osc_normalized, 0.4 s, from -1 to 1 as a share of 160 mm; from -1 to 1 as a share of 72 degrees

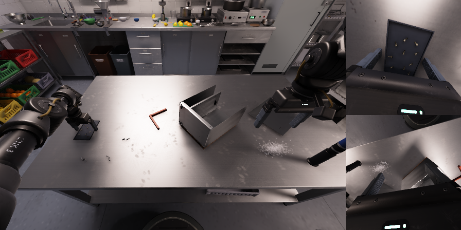R 402 -339 1092, 0 0 -100, 0 100 0, 110. L 627 531 774, 0 0 -100, -3 -100 0, 110. Base. Camera 130 0 1425, 68 0 -73, -1 -100 0

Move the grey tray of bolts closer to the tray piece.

[0.000, 0.000, 0.000, 0.000, 0.000, 0.000, -1.00, -0.002, -0.004, -0.010, 0.000, 0.000, 0.000, -0.27, 0.000, 0.000, 0.000]
